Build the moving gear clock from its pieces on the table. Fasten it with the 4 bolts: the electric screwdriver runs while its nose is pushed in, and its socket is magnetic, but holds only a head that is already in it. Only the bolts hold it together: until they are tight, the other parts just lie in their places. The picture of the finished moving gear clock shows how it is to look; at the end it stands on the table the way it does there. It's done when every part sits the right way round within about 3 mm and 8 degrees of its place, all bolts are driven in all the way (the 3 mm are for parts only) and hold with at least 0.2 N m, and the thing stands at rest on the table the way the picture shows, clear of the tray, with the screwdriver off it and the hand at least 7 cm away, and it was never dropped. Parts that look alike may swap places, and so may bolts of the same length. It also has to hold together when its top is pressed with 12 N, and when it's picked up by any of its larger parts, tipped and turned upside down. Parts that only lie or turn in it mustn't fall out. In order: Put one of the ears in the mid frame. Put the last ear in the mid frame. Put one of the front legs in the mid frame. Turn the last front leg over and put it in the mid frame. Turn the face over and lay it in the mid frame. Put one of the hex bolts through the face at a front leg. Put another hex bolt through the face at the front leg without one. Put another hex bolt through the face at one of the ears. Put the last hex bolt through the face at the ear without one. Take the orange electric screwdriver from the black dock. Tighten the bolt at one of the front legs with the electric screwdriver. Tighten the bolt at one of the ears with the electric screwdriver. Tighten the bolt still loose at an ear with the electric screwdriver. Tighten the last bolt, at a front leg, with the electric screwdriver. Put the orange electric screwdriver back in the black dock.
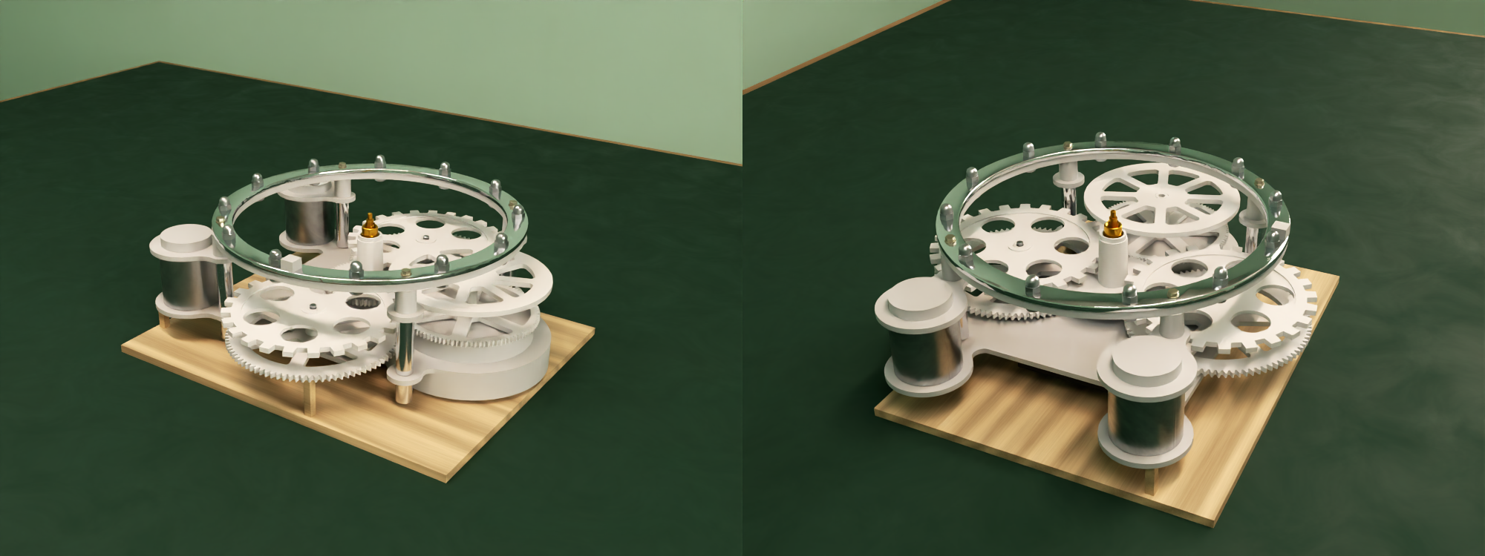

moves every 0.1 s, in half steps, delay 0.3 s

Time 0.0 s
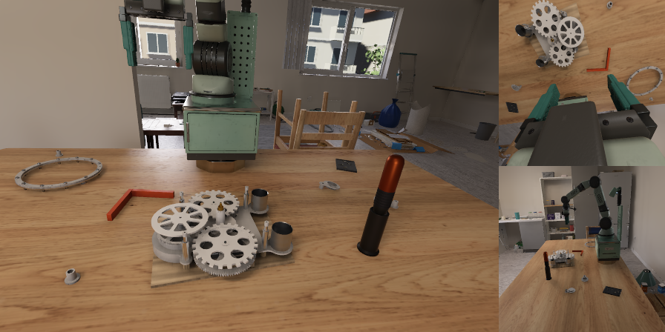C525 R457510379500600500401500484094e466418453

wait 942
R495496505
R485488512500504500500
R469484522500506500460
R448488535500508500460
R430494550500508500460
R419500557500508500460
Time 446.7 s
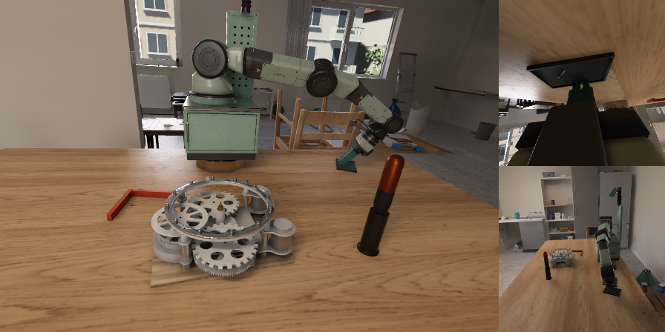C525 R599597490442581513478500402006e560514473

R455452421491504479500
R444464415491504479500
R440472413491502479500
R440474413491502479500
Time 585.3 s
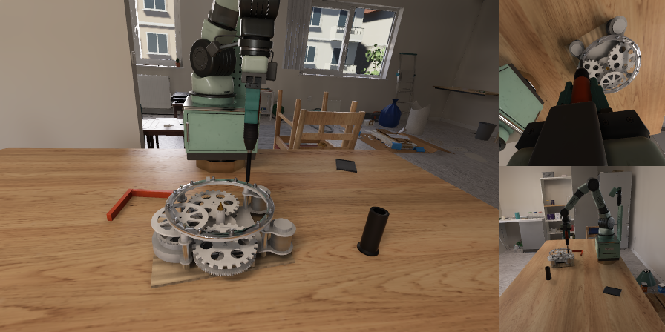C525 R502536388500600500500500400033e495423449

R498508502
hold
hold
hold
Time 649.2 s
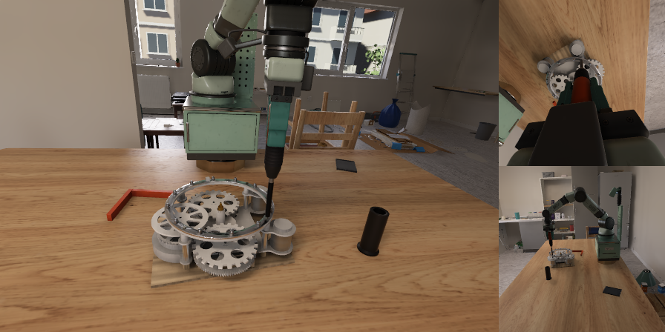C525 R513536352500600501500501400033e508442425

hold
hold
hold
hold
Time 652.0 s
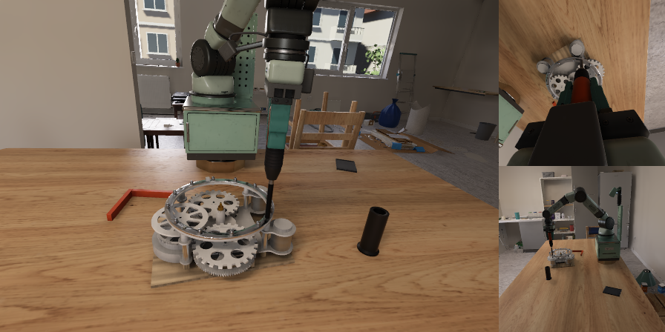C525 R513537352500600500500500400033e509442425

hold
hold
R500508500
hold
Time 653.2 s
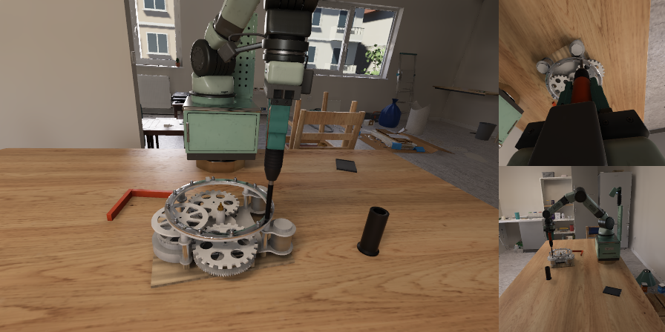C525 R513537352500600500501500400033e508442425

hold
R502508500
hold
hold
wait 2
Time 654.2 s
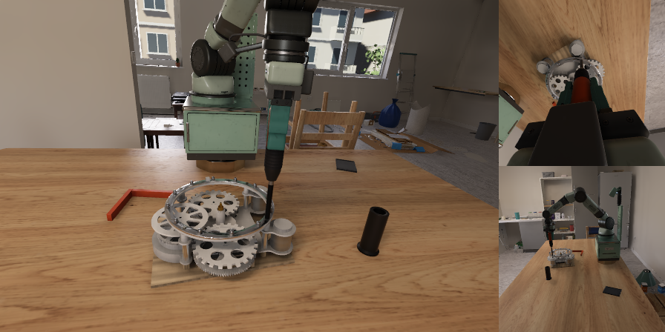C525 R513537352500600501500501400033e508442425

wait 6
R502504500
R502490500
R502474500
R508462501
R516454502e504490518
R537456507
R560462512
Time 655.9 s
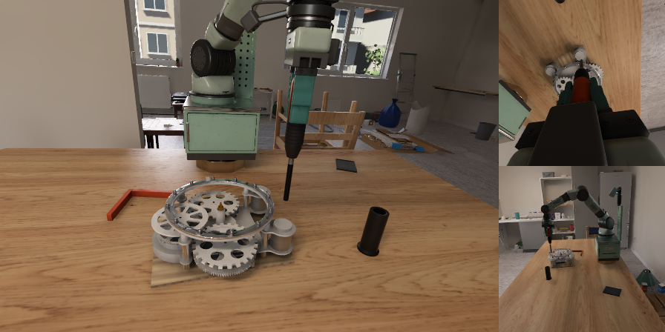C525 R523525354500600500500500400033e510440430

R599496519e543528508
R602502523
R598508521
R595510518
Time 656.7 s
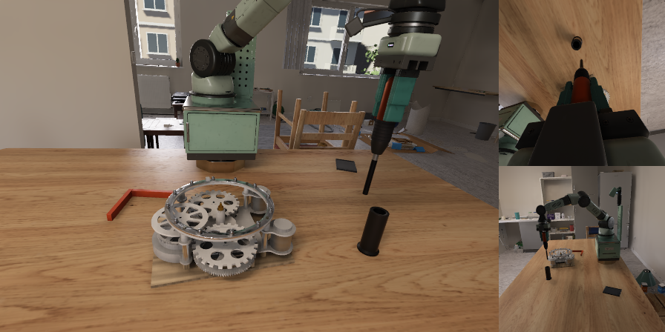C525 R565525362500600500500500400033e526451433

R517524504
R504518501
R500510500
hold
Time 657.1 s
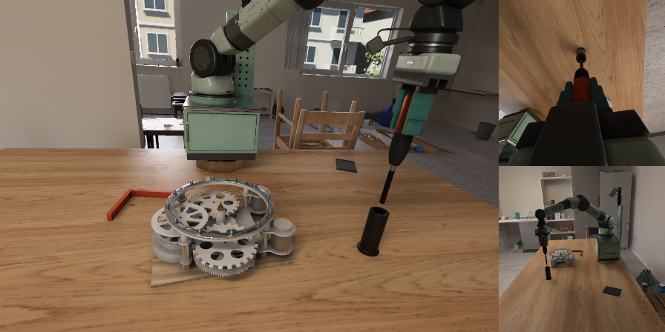C525 R575531364500600500500500400033e531457432

hold
hold
hold
hold
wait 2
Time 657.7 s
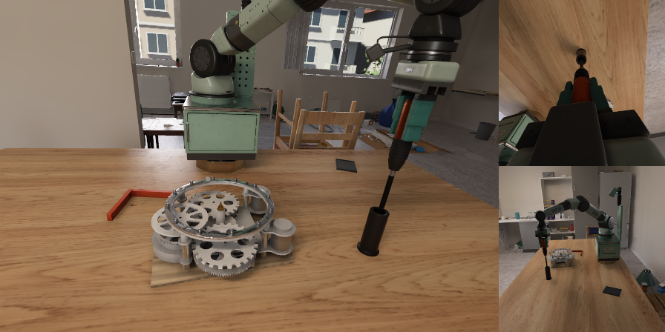C525 R575533364500600500500500400033e532458432

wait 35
R498500500
R498508502
R496520503e509506505
R496528501
R496536499
R498546498
R500558500
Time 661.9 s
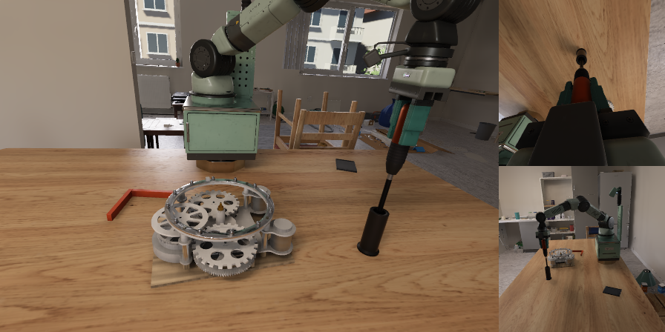C525 R575537364500600500501500400033e533459432

R500562498
R499562496
R498552498
R498540500
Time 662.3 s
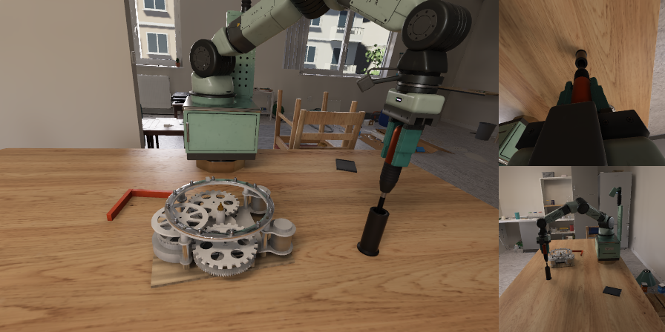C525 R574548364500600500500500400033e534462431

R500528500
R502518498
R502514498500500500500
hold
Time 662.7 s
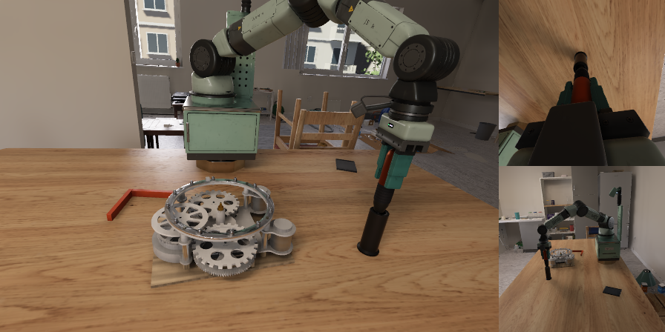C525 R574559364500600500500500400032e536467429

hold
hold
hold
hold
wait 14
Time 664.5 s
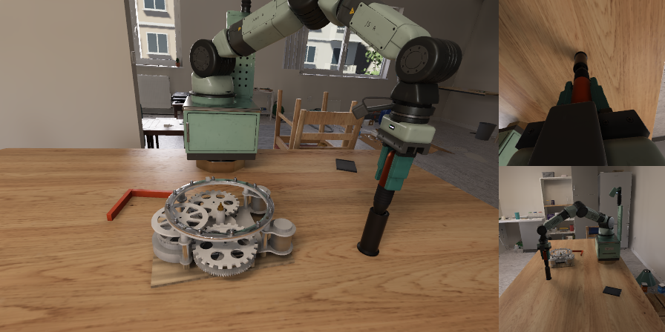C525 R574559363499600501500501400033e536469428

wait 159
R500512500
R500502500
R500496500
R502494502
R504494503
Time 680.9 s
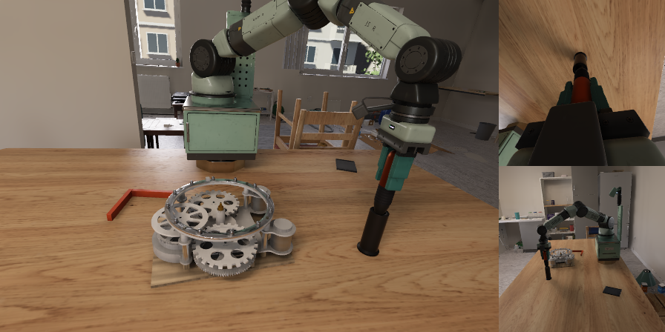C525 R574559363499600500500500400033e536469428

hold
R500498502
R500502500
R500506500
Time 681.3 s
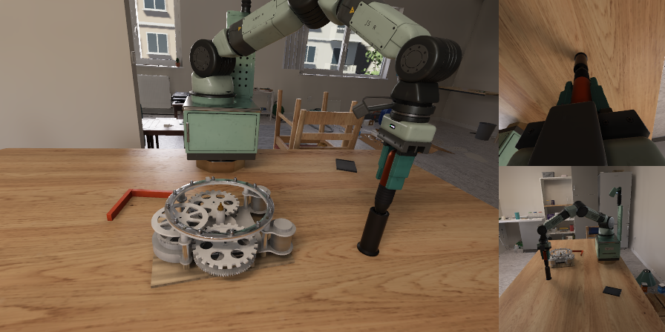C525 R575558364500600500500500400033e536468429

R500508502
R500506502
R500506500
R500504500
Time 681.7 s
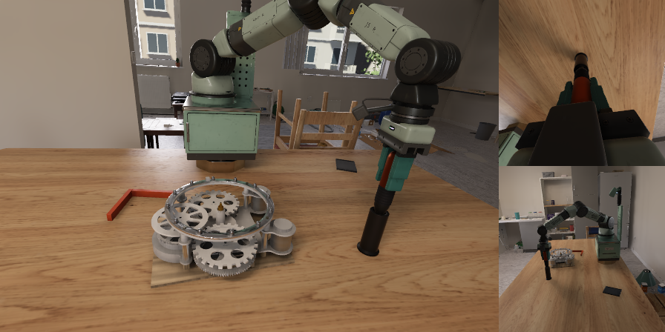C525 R575559364500600500500500400033e536469429

R500502500
hold
hold
hold
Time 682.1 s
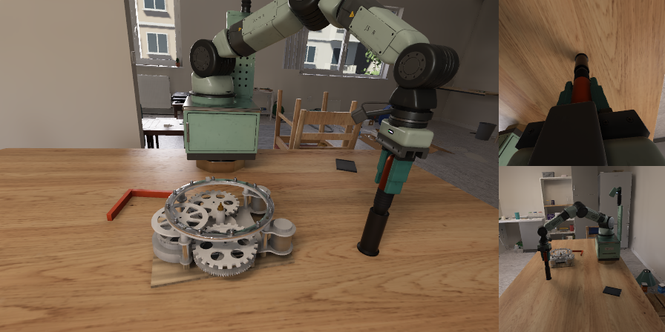C525 R575561364500600500500500400033e537469428

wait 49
R500500500500500500519
hold
hold
hold
hold
hold
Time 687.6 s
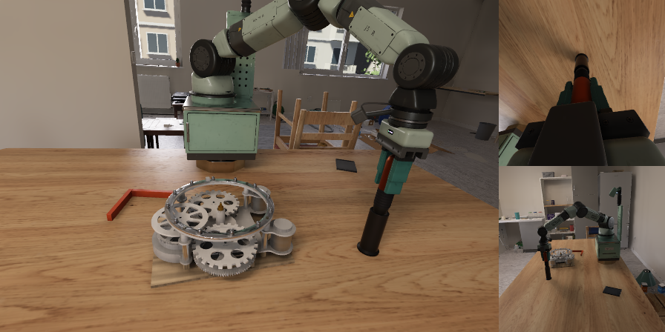C525 R575561364500600501500501400035e537469428

R500496500e505502507
R500482500
R500464500
R500442498
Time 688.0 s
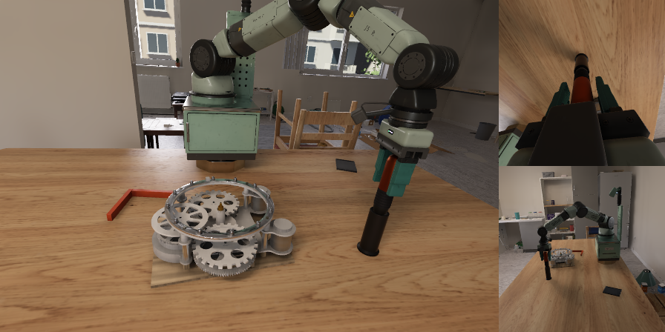C525 R575561364500600500500500400052e537469428

R500430498
R500426498
R500432498
R502440500
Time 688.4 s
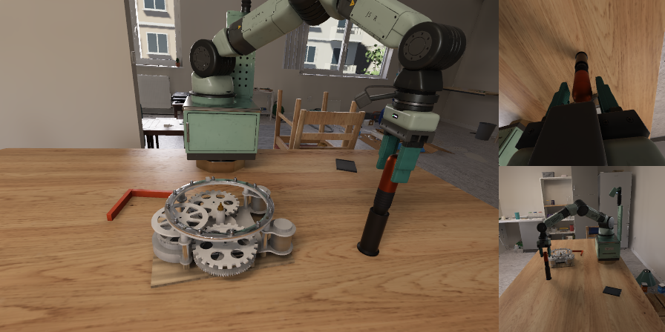C525 R575551364500600500500500400052e536466430

R504456501
R502468502
R498482500
R498490498
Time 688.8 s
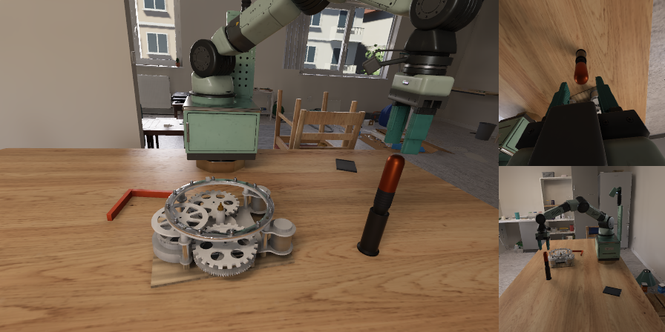C525 R575537364500600500500500400052e533460431

R500498500
hold
hold
R500500500
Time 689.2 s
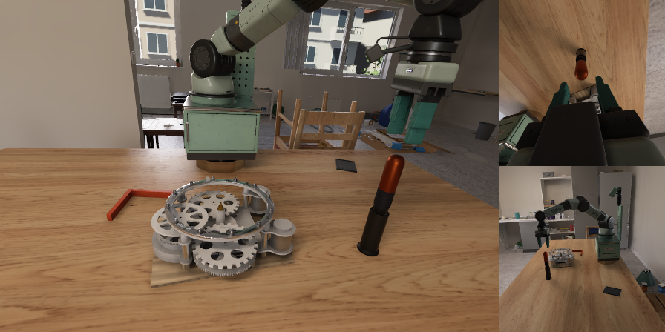C525 R575534363500600500500500400052e532459431

hold
hold
hold
hold
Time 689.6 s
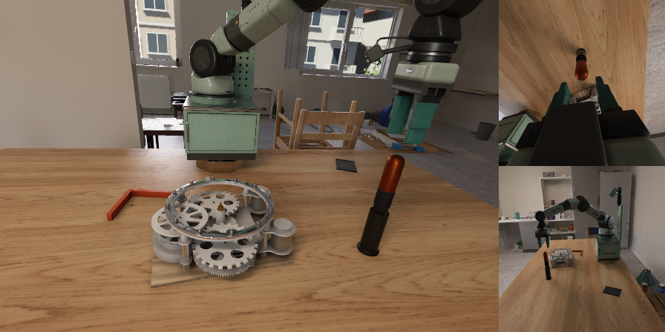C525 R575534364500600500500500400052e532459431

hold
hold
hold
hold
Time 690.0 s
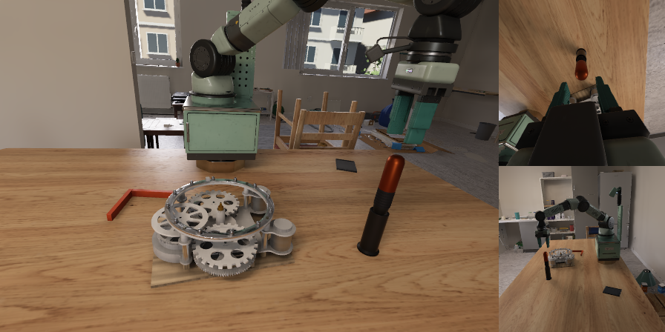C525 R575534364500600500500500400052e532459431

done
